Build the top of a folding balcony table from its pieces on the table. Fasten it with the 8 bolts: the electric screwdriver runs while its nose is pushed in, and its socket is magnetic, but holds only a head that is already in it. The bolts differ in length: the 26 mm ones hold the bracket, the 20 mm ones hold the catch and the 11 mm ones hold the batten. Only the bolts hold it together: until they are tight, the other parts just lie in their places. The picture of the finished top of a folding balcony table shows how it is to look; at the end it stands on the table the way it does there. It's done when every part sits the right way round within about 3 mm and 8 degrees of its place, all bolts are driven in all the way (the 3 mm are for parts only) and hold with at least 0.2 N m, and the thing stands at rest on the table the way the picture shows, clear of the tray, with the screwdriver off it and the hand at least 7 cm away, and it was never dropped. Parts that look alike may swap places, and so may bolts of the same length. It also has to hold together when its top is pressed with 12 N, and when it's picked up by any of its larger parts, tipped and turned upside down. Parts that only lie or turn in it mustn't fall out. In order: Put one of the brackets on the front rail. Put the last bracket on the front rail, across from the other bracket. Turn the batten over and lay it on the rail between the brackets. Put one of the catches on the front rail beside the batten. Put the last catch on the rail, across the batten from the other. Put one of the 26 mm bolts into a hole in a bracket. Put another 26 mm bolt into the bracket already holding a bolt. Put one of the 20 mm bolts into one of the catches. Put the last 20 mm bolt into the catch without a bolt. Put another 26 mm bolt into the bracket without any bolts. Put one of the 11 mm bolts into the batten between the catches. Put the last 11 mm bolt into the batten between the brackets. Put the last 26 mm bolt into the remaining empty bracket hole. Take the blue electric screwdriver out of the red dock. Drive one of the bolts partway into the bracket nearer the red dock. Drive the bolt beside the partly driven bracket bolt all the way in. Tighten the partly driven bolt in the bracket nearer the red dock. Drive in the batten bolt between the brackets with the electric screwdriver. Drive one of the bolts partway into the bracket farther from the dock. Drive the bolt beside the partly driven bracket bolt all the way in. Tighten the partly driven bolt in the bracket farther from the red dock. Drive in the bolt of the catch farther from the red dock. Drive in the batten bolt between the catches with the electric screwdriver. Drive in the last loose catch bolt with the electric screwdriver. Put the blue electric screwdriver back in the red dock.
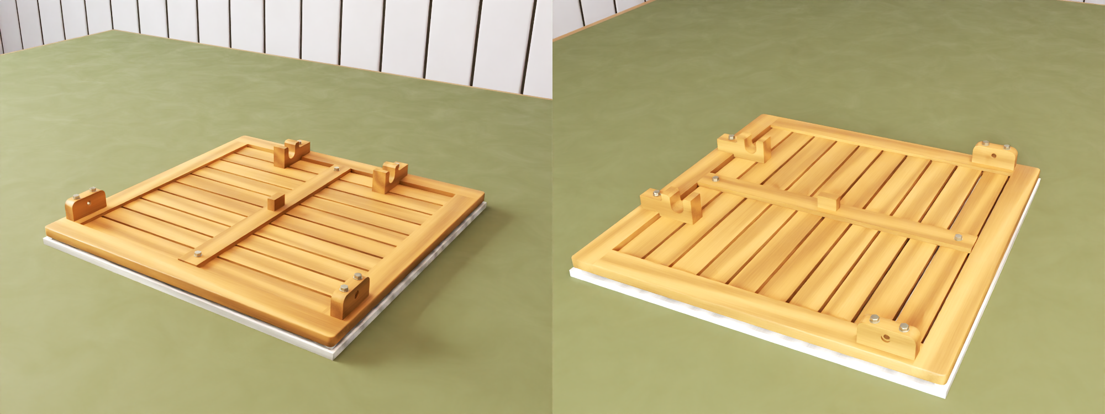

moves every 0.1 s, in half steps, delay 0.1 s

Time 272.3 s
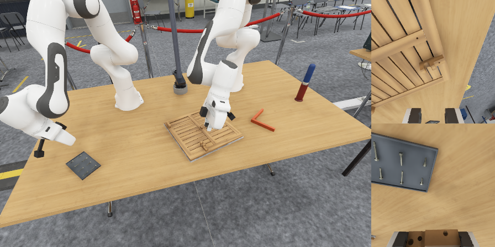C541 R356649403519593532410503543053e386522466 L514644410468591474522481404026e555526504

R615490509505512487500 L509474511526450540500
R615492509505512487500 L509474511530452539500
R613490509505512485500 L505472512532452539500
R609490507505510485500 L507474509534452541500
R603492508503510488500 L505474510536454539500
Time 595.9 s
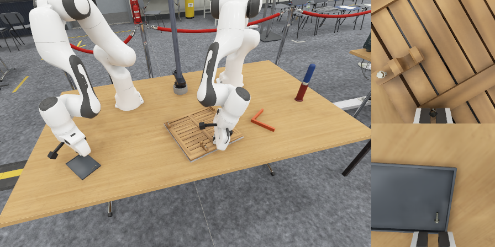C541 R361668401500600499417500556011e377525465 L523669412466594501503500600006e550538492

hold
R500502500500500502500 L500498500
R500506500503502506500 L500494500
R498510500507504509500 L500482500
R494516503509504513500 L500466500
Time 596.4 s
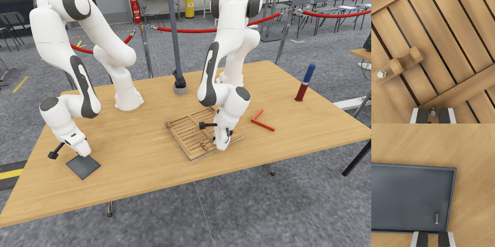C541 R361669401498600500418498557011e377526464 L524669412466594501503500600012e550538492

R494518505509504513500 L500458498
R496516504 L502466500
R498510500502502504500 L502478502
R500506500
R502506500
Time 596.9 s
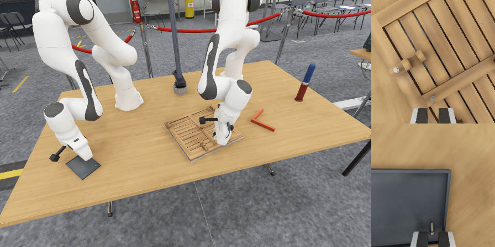C541 R360672401490599506420488559011e381528460 L524661413466594501503500600012e551533496

R500504500
hold
hold
R500500500
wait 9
R502500498
R504500496
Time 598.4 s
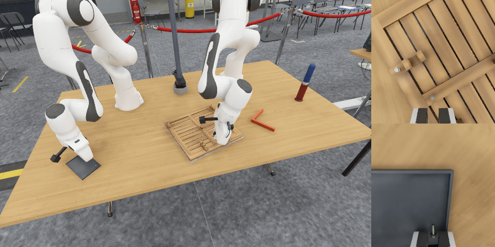C541 R360673401490599507420488559011e381528459 L524660413466594501503500600012e551533496

R504500496
R504500496
R504500498
R504502498
R504502498
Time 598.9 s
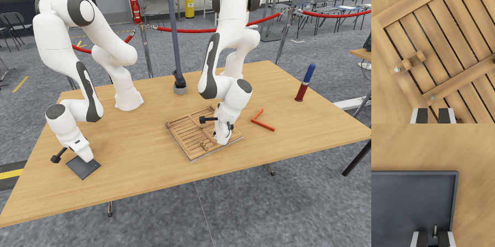C541 R361673400490599507420488559011e381529459 L524660413466594501503500600012e551533496

hold
hold
hold
hold
hold
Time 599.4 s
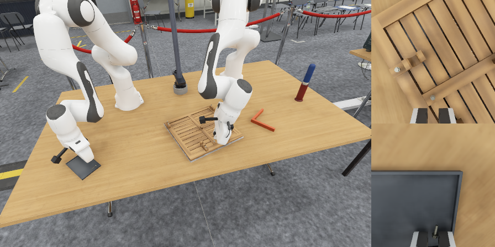C541 R361674400490599507420488559011e381529458 L524660413466594501503500600012e551533496

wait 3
R500500500495500494500
R500500500493500489500
R498500502491500487500
R500500500491500487500 L500500500
R498500502493500493500
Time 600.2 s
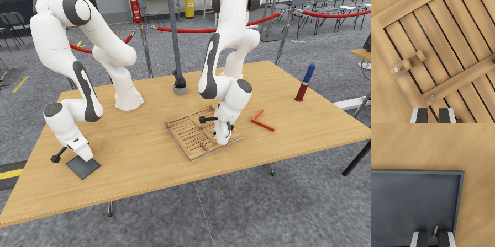C541 R362673400497600501419497559011e378529460 L524660413466594501503500600012e551533496

R498502502
hold
R500502500
hold
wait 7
R500500500500500498489
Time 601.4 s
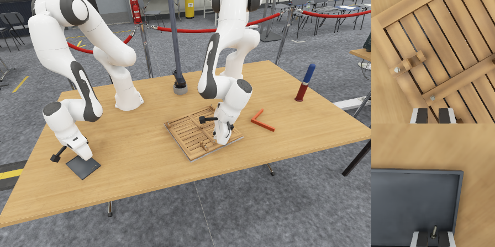C541 R361674400499600499419500559011e375529460 L524660413466594501503500600012e551533496

hold
R500502500500500500500
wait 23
R500500500
hold
R500498498
R504496496
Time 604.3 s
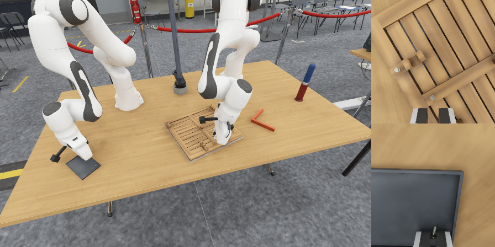C541 R361674400500600499419500559006e375529461 L524660413466594501503500600012e551533496

R507496493
R507498493
R506500495
R504502498
hold
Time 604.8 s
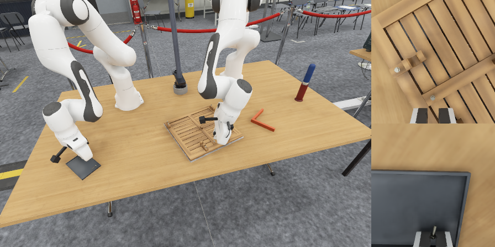C541 R363673399500600499419500559006e376529460 L524660413466594501503500600012e551533496

R500502500
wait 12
R500500500500500500514
R500500500500500500505
hold
hold
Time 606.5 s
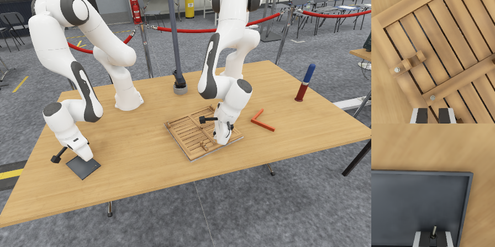C541 R363674399500600499419500559014e376529460 L524660413466594501503500600012e551533496

hold
R500498500
R500494500500502500500
R496486496500508500500
R491482493500514500500
R487480487500522500500
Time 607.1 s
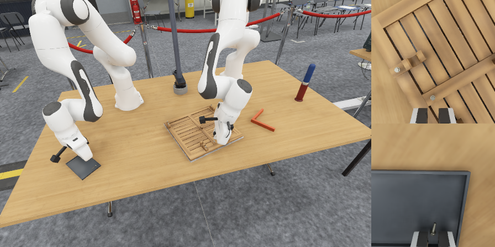C541 R363672399500600499421500561011e376528461 L524660413466594501503500600012e551533496

R487482487500526500503
R489484487500524500500
R491490491500516500500
R496496496500508500495
hold
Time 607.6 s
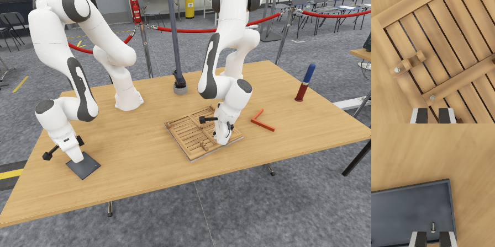C541 R360668396500600499434500575014e377527463 L524660413466594501503500600012e551533496

hold
R500500500500500500504
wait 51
R500502500
R500506500
R500512502
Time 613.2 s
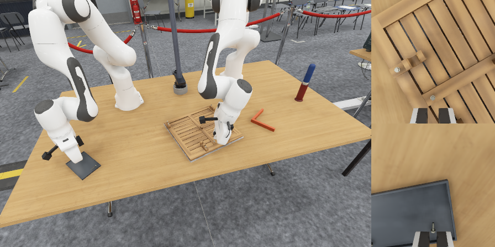C541 R359668396500600499435500576008e377527463 L524660413466594501503500600012e551533496

R502518502
R502522502
R500518502
R498512500
R500508500
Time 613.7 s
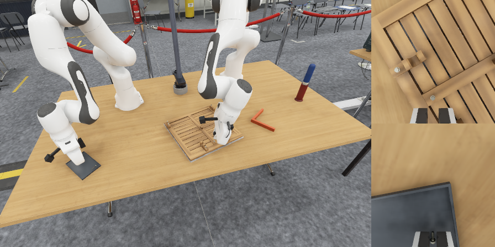C541 R360672396500600499435500576008e376529460 L524660413466594501503500600012e551533496

hold
R500502500
R500502500
hold
hold
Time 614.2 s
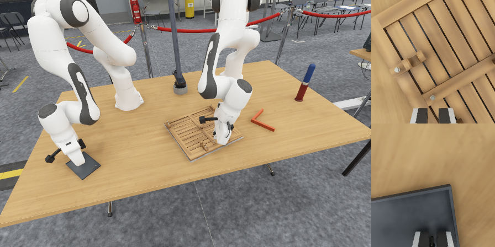C541 R360674396500600499435500576008e375530459 L524660413466594501503500600012e551533496

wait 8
R500502500
hold
R500502500
hold
hold
hold
hold
hold
hold
hold
R500500500500502500492
hold
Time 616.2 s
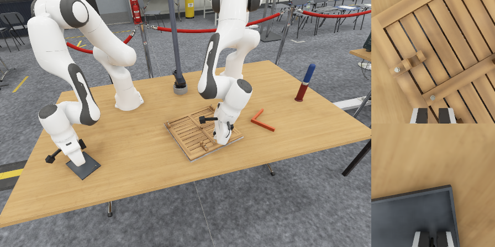C541 R360674396500600499435500576008e375530459 L524660413466594501503500600012e551533496

R500500500500500500500
hold
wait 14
R502496500 L496496500
R506486501 L486490501501500506500
R512472503 L472480503499500514500
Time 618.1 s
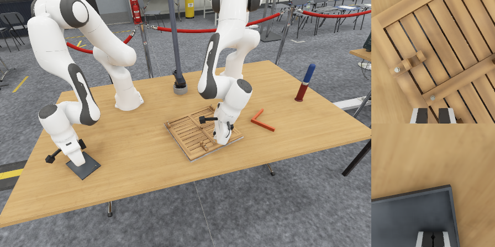C541 R360674396500600499435500576002e375530459 L523660413466594501503500600012e551533496

R524456504 L458468502500500522500
R539448506502502496500 L442454504501500528500
R555454507503506492500 L434446503501500534500
R571468509507510487500 L428442503500500538500
R590480513508514483500 L426440501500500540500
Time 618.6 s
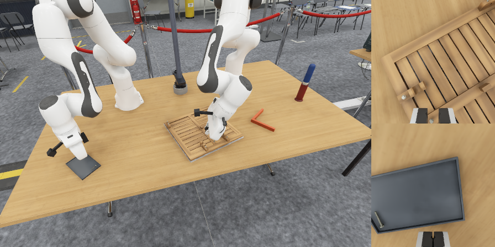C541 R368664397502600499437502577002e380523467 L511651414447585502503500600012e554530498

R602484516508516481500 L422444502502500538500
R606486517508518479500 L428456501501500534500
R606486517508516477500 L436472500501500528500
R604486518508516477500 L448498501502500516500
R602486516508516479500 L460514500501500508500
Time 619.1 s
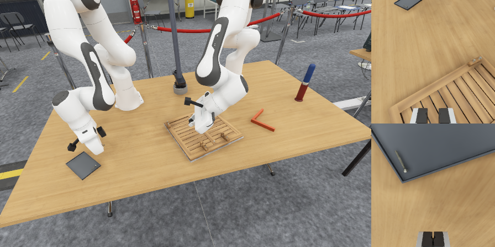C541 R393659401519598504449506586002e386519471 L493639414424565502503500600012e556529499

R600486514506516479500 L472518501
R600488516506516479500 L484512500
R602486516508516479500
R606484516508516479500
R604484516508516479500
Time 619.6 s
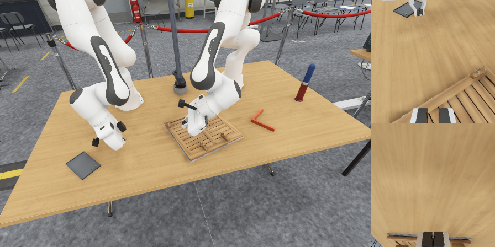C541 R420656405537593506464508593002e391518473 L486642414422563502503500600012e554532496

R604484516508516477500
R604486514508518477500e520502494
R604488512506518479500
R606490514506516479500
R604490514508516479500
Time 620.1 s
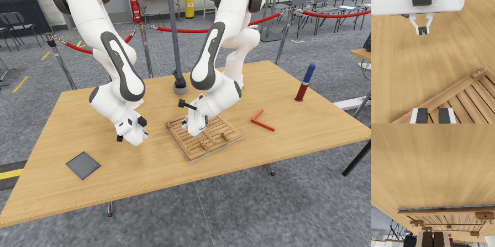C541 R447652409554584504481507598002e396518472 L486642414422563502503500600012e554532496

R600488514508516479500
R596486515506514479500
R596486513506514479500
R590488511506514481500
R567492509505512487500
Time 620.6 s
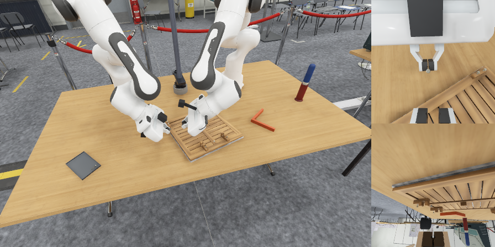C541 R473648412569572500497503600002e398522466 L486642414422563502503500600012e554532496

R541494506503506492500
R516498502
R502500500500500498500
hold
R500500500
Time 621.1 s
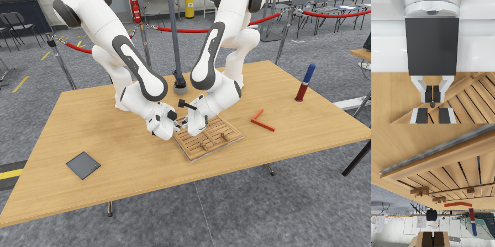C541 R483647414574567498502501600002e399524463 L486642414422563502503500600012e554532496

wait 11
L498502500
L496504498
L494506499
L494508501
L494508501
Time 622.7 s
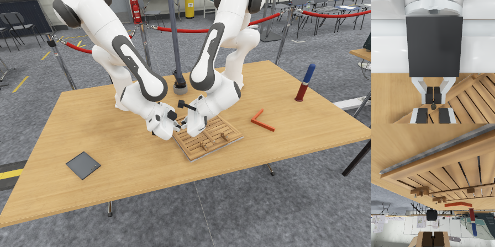C541 R483647414574567498502501600002e399524463 L485642414422563502503500600012e553533496

L494508501
L494506501
hold
L496502500
hold
